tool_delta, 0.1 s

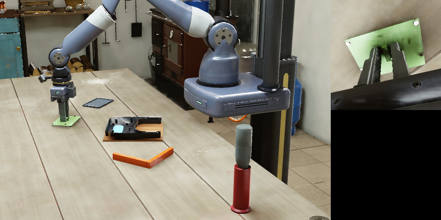R -365 583 1761, 1 100 0, 18 0 98, 18. Base. Camera 604, 0 30 95, 100 1 0

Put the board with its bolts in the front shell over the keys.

R499500500500500500495 B500500500
